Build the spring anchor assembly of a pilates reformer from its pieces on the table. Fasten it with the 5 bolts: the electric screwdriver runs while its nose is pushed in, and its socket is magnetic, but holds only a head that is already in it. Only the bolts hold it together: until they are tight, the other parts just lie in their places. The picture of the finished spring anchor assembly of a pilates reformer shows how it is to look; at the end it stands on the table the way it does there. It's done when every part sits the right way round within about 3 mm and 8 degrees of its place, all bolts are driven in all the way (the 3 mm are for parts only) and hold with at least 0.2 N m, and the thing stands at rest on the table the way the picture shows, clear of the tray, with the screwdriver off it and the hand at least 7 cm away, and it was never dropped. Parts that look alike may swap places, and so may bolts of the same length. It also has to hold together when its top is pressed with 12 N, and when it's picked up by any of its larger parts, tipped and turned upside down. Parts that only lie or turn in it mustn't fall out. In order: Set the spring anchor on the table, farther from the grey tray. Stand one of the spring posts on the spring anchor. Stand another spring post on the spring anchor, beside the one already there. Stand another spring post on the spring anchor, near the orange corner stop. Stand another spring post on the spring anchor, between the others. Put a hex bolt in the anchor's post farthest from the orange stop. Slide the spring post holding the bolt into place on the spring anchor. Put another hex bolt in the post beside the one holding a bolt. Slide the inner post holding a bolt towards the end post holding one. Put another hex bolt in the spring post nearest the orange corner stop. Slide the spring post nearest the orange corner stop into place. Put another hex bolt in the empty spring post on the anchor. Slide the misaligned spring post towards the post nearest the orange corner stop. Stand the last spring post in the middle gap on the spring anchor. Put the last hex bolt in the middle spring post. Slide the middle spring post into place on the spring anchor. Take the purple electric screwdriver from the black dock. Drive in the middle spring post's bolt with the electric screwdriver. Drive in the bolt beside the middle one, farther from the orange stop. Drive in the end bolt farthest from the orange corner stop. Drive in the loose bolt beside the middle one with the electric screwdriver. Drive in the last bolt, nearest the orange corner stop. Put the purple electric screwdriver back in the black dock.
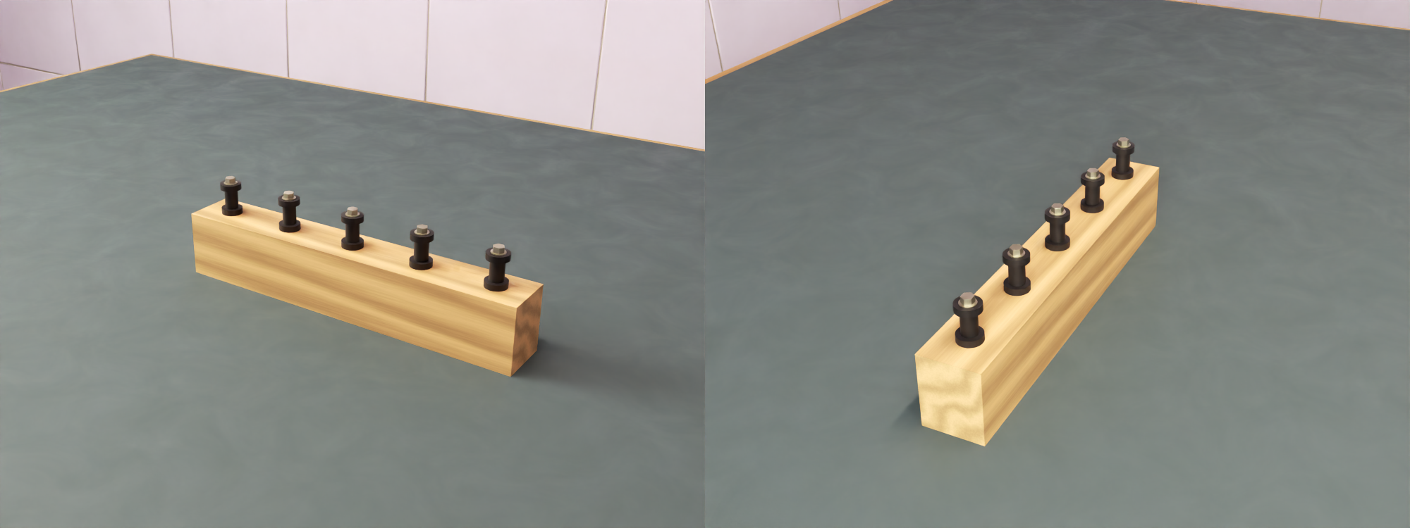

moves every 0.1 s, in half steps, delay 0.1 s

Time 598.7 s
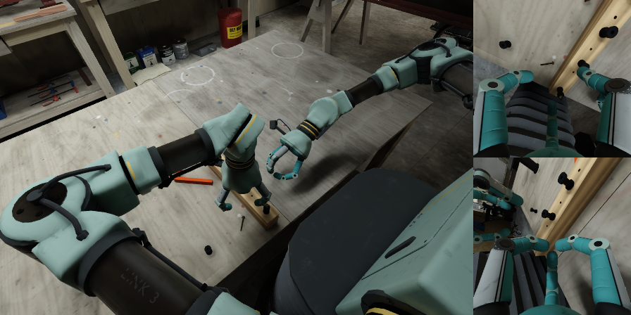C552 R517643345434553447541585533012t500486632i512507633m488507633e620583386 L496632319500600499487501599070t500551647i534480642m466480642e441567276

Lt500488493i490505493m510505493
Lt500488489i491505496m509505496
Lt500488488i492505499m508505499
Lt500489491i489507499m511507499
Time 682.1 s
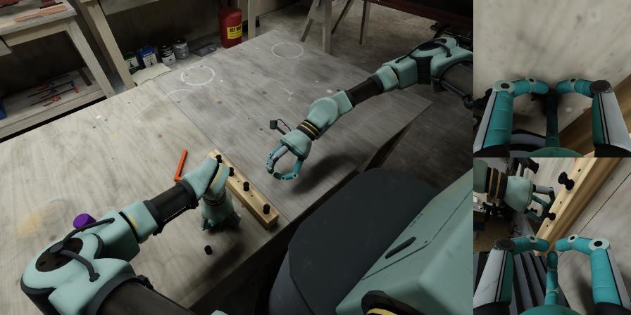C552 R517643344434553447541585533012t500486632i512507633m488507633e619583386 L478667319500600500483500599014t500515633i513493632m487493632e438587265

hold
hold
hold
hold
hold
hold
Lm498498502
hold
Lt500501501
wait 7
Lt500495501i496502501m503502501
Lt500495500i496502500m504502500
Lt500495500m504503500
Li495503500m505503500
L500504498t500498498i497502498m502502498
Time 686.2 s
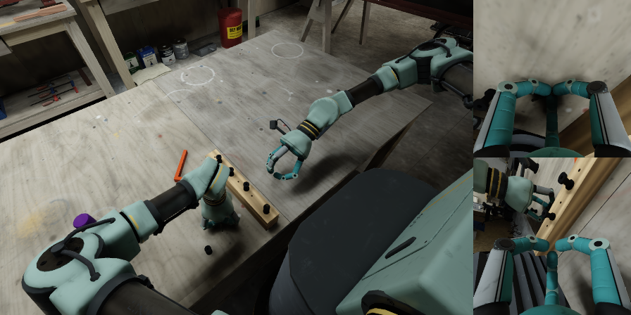C552 R517643344434553447541585533012t500486632i512507633m488507633e620583386 L478667319500600500483500599004t500510631i509495631m491495631e439587265

L500466496m507505496
L502440498t500495497i495505496m506504496
L502408496502502498500i495504497m505504497
L506388498504504496500t500496497i496504497m504503497
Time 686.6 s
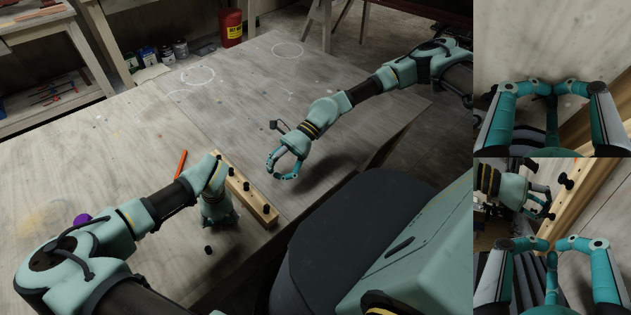C552 R517643344434553447541585533012t500486632i512507633m488507633e620583386 L478661319500600500483500599005t500510632i509495632m491495632e437583264

L508388502512512488500t500496498i497503498m503503498
L510402508521522477500t500497498m502503498
L515426516533534467500i498503498
L519444519545544458500t500497498i498502498m502502498
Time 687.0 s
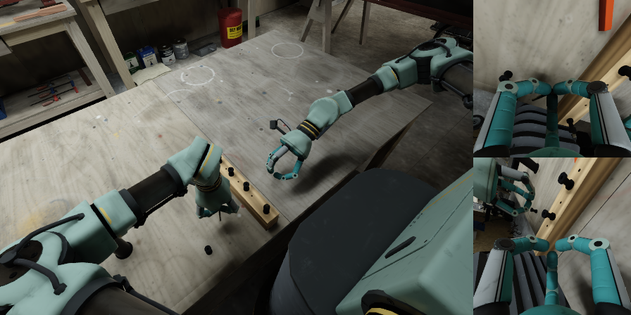C552 R517643345434553447541585533012t500486632i512507633m488507633e620583386 L480647320507600506490494599005t500511632i509495632m491495632e435576261

L521458523555550456500
L523464525561550456500
L523466523567548458500
L523466523571546460500
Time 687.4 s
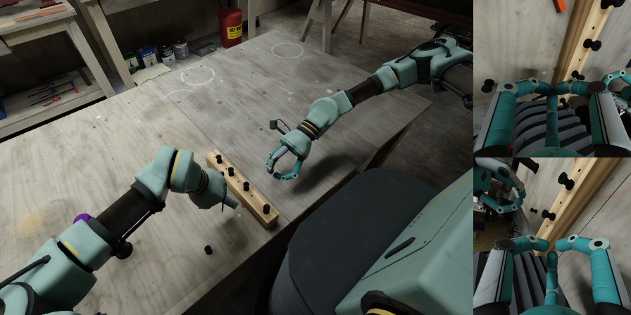C552 R517643344434553447541585533012t500486632i512507633m488507633e620583386 L484640324534590527511468594006t500511632i510495632m491495632e432580248

L525466521575542463500i497503498m503503498
L525466523579540465500t500496498
L527466523581536469500
L525468525583530471500
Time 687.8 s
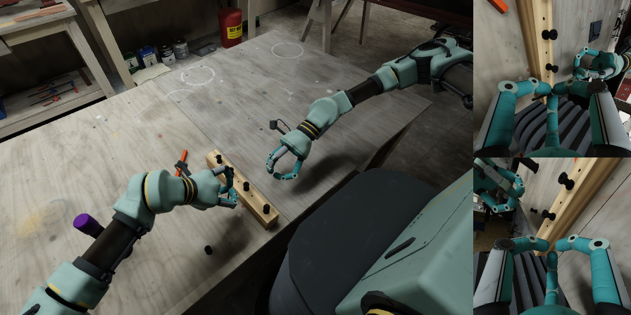C552 R517643344434553447541585533012t500486632i512507633m488507633e620583386 L489634328559567546520433571006t500511632i510495632m491495632e433589235

L525470525585526473500t500497498
L523474525585520475500i498502499m502502498
L527484527577516477500
L531496529565510482500i499502499
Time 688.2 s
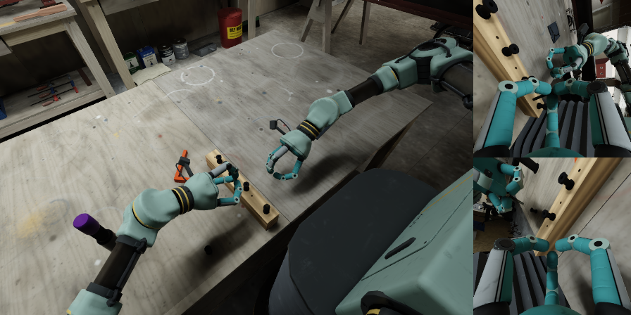C552 R517643344434553447541585533012t500486632i512507633m488507633e620583386 L493629333574534558516407534006t500511632i510495632m490495632e437603229

L535512531546506486500
L535524529528502491500t500498498
L531528521514500496500
L523524515t500497498
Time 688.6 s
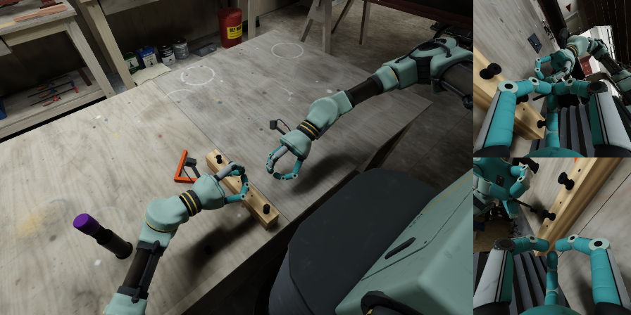C552 R517643344434553447541585533012t500486632i512507633m488507633e619583386 L498631338578513562509401509006t500511632i510495632m490495632e447619231

L514514508i497502498m502503498
Lt500496498m503503498
Li496502497
hold
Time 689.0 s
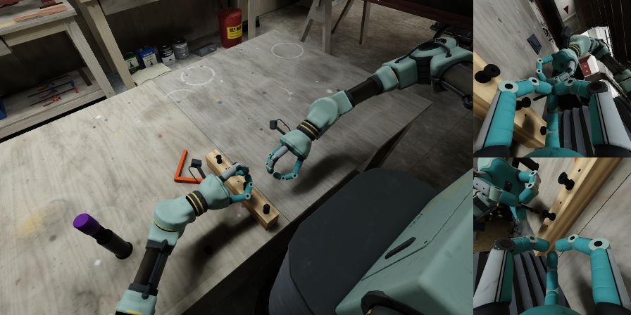C552 R517643344434553447541585533012t500486632i512507633m488507633e619583386 L500633339578512562509401508006t500511632i510495632m490495632e448621232

L502498498i497502498
Li498502499
Lm503503498
Lt500497498
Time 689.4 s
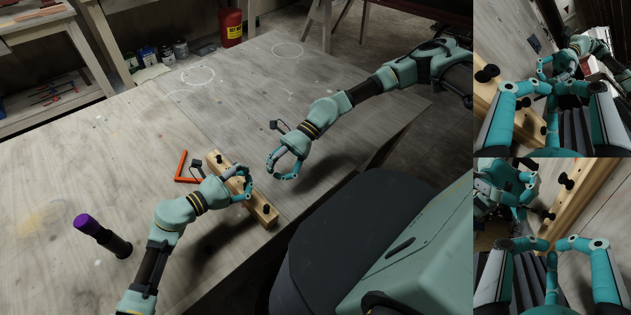C552 R517643344434553447541585533012t500486632i512507633m488507633e619583386 L500633339578512562509401508005t500511632i509495632m490495632e448621232

hold
Li499502499m502502498
hold
hold
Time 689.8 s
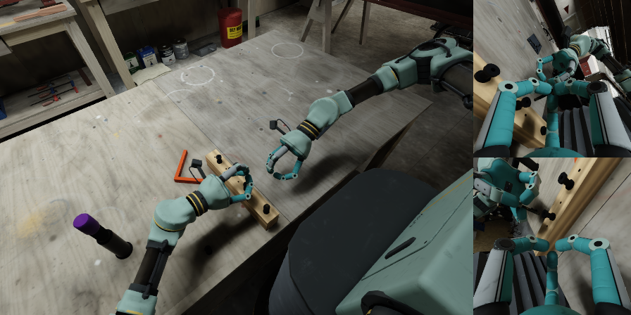C552 R517643344434553447541585533012t500486632i512507633m488507633e619583386 L500633339578512562509401508006t500511632i510495632m490495632e448621232

hold
hold
Li498501499
hold
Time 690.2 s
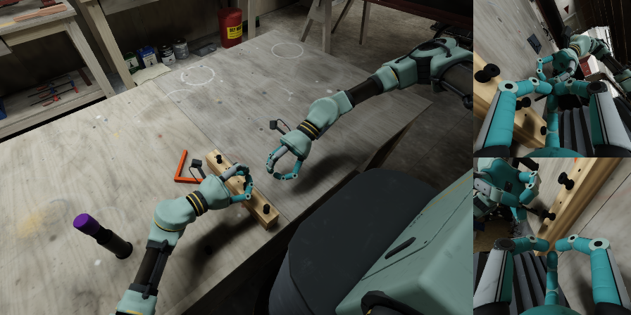C552 R517643344434553447541585533012t500486632i512507633m488507633e619583386 L500633339578512562509401508006t500510632i510496632m490495632e448621232

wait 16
Li498501499
Lm503502498
hold
hold
hold
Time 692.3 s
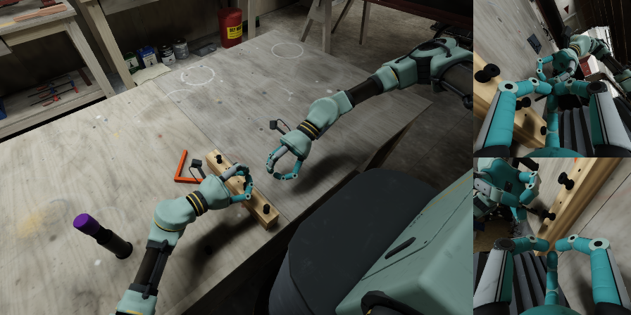C552 R517643344434553447541585533012t500486632i512507633m488507633e619583386 L500633339578512562509401508006t500510632i510495632m490495632e448621232

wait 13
Li498500499
hold
hold
Li498501499
hold
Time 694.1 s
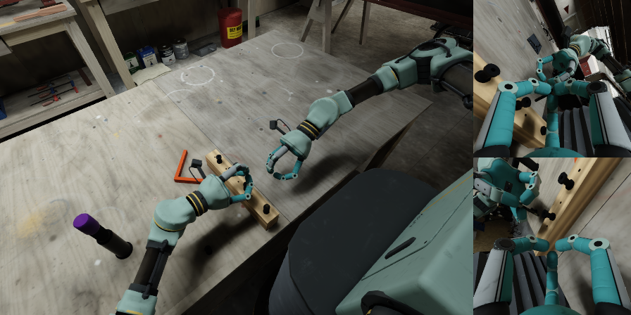C552 R517643344434553447541585533012t500486632i512507633m488507633e619583386 L500633339578512562509401508006t500510632i509494632m490495632e448621232

hold
hold
hold
Li499502499
hold
hold
Li498501499
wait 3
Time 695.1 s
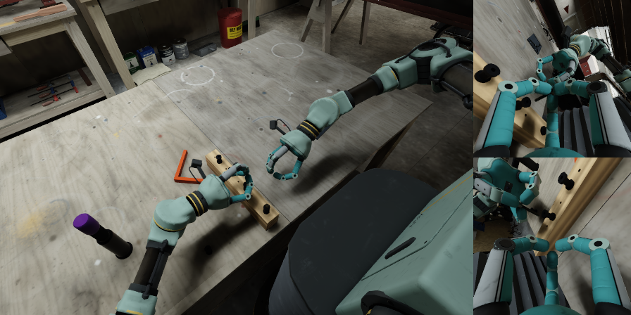C552 R517643344434553447541585533012t500486632i512507633m488507633e619583386 L500633339578512562509401508006t500510632i509495632m490495632e448621232

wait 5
Lm504502497
hold
hold
hold
hold
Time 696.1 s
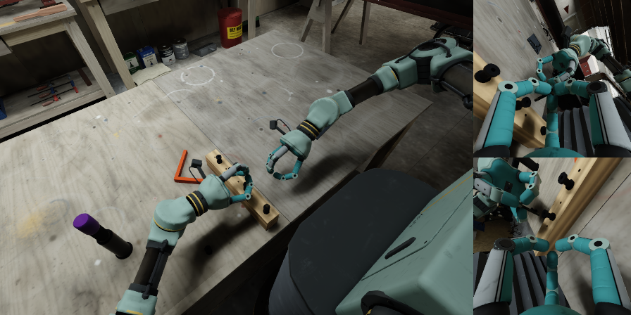C552 R517643344434553447541585533012t500486632i512507633m488507633e619583386 L500633339578512562509401508006t500510632i510495632m490494632e448621232

hold
hold
hold
hold
hold
hold
hold
Lm503502498
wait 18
Li498502498
hold
hold
hold
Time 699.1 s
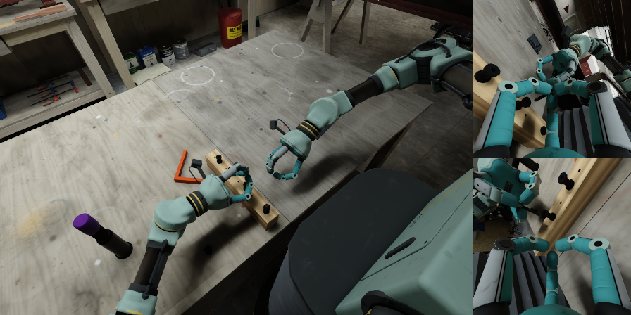C552 R517643344434553447541585533012t500486632i512507633m488507633e619583386 L500633339578512562509401508005t500510632i510495632m490494632e448621232

Li497501499m503503498
hold
hold
hold
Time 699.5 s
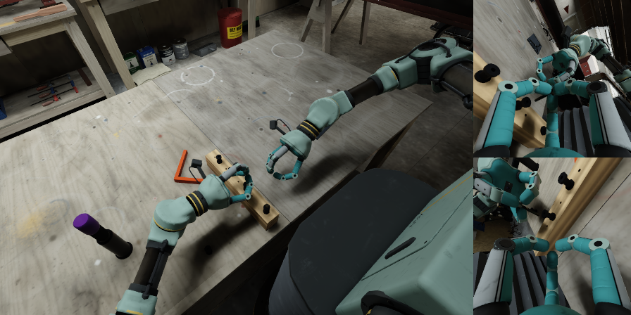C552 R517643344434553447541585533012t500486632i512507633m488507633e619583386 L500633339578512562509401508005t500510632i509495632m490495632e448621232

hold
Lm503502498
Li498501499
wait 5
Li499501499
hold
hold
hold
Li498502498
hold
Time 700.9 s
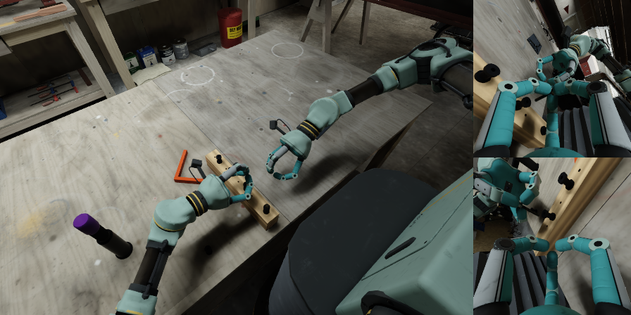C552 R517643344434553447541585533012t500486632i512507633m488507633e619583386 L500633339578512562509401508006t500510632i510495632m490495632e448621232

hold
hold
Li497501499m504502498
hold
hold
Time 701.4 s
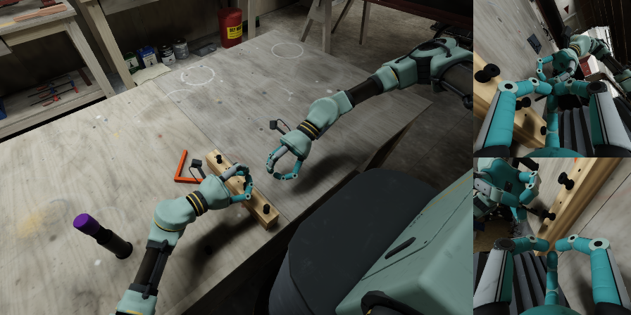C552 R517643344434553447541585533012t500486632i512507633m488507633e619583386 L500633339578512562509401508005t500510632i510495632m490495632e448621232

hold
Li498501499m503502498
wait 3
Li499501499
hold
hold
Li498501499
hold
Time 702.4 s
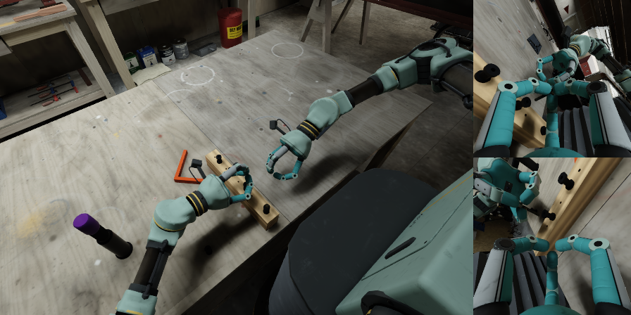C552 R517643344434553447541585533012t500486632i512507633m488507633e619583386 L500633339578512562509401508006t500510632i510495632m490494632e448621232

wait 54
Li498500499
hold
hold
Li498501499
hold
hold
hold
hold
hold
hold
hold
hold
hold
hold
hold
hold
Li499502499
hold
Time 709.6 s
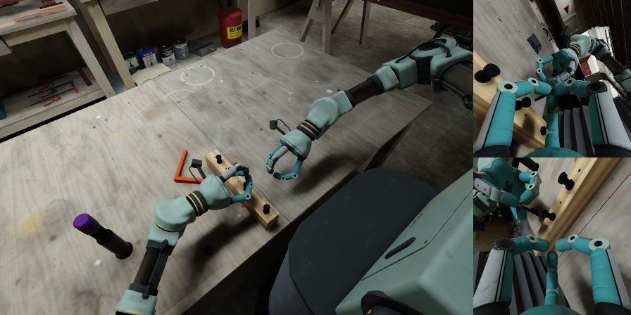C552 R517643344434553447541585533012t500486632i512507633m488507633e619583386 L500633339578512562509401508006t500510632i509494632m490494632e448621232

hold
Li498501499
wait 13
Lm503503497
hold
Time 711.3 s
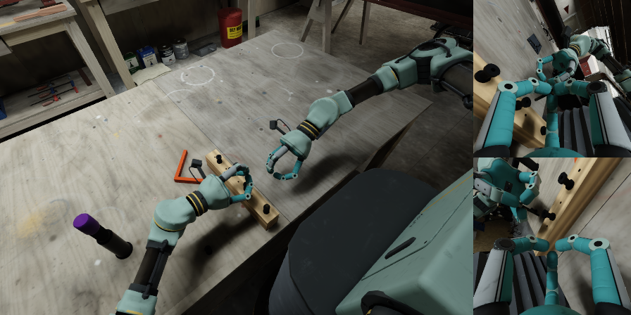C552 R517643344434553447541585533012t500486632i512507633m488507633e619583386 L500633339578512562509401508006t500510632i510495632m490494632e448621232

Lt500498499
hold
hold
Lt500497498
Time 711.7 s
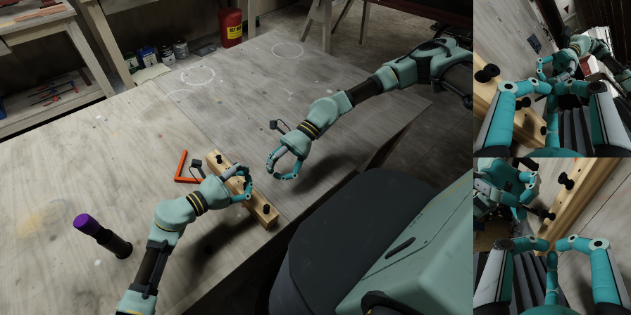C552 R517643344434553447541585533012t500486632i512507633m488507633e619583386 L500633339578512562509401508006t500510632i510495632m490495632e448621232

Lm503502498
hold
hold
hold
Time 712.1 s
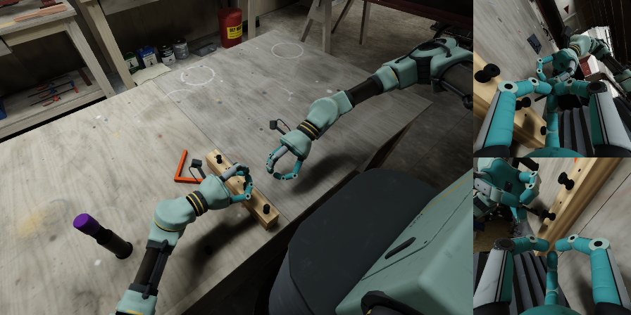C552 R517643344434553447541585533012t500486632i512507633m488507633e619583386 L500633339578512562509401508005t500510632i510495632m490495632e448621232

hold
Lt500498498
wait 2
Lt500497498i497501498
Li496502498m504503498
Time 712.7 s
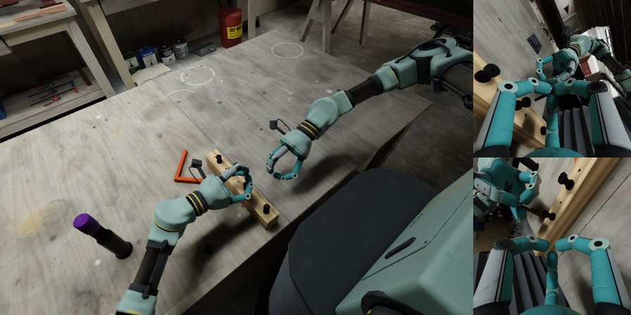C552 R517643344434553447541585533012t500486632i512507633m488507633e619583386 L500633339578512562509401508006t500510632i510495632m490495632e448621232

hold
Lm504503497
hold
Li498501498
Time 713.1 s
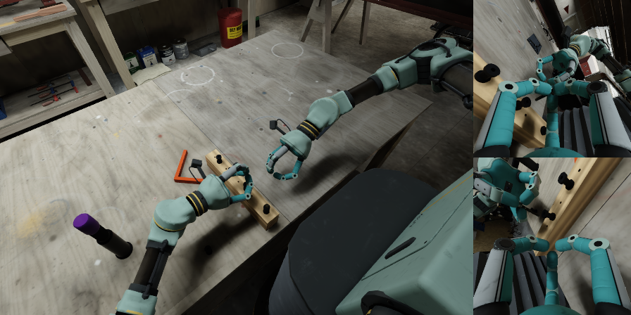C552 R517643344434553447541585533012t500486632i512507633m488507633e619583386 L500633339578512562509401508005t500510632i509495632m490495632e448621232

Li498501499m503502498
hold
L500498498502500502500
L500498498506500508500
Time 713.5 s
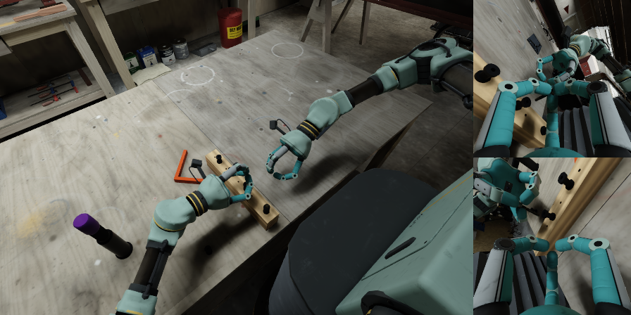C552 R517643344434553447541585533012t500486632i512507633m488507633e619583386 L500633339578512562509401508005t500510632i509495632m490495632e448621232

L500498496510500514500
L498498496515500520500
L498500494515500522500
L498502496513500518500
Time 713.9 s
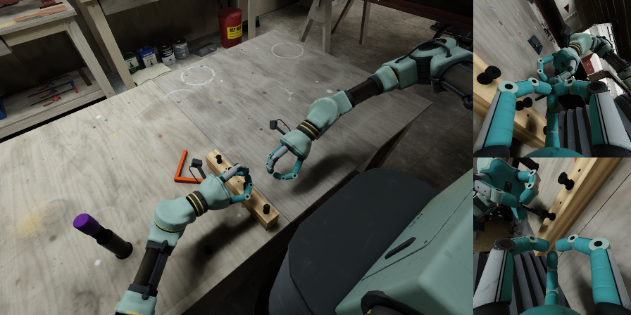C552 R517643344434553447541585533012t500486632i512507633m488507633e619583386 L500633339577514563514401504005t500510632i509495632m490495632e448621232

L500504496508500512500
L500508496
L500508498
L500508498
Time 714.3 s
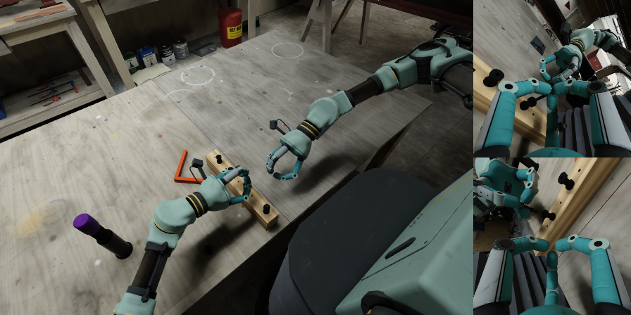C552 R517643344434553447541585533012t500486632i512507633m488507633e619583386 L499635338576516563522402499005t500510632i509495632m490495632e448620231

L502508500
L502508498
L502506498
hold
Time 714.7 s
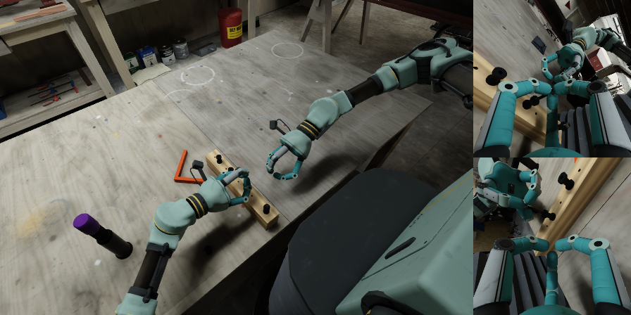C552 R517643344434553447541585533012t500486632i512507633m488507633e619583386 L499636338576516563522402498005t500510632i509495632m490495632e448621231

L502502498
L502500498
Lt500498499i498502498
hold
